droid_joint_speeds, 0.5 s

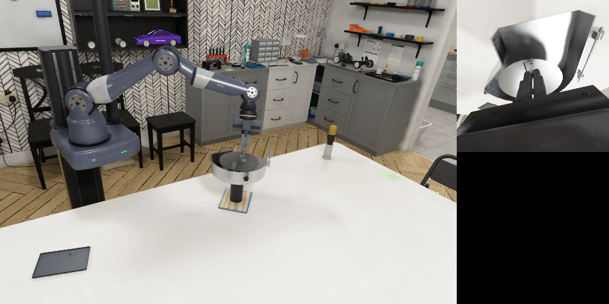R joints -50 69 36 -19 80 103, 522 444 218, 22 -25 -94, 75 66 0, 6. Torso joints 585. Base. Camera 1276 -364 776, -64 61 -46, 67 74 5

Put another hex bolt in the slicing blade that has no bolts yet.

[0.00, 0.03, -0.01, 0.00, -0.02, 0.01, 1.00, 0.000, 0.000, 0.000, 0.000]
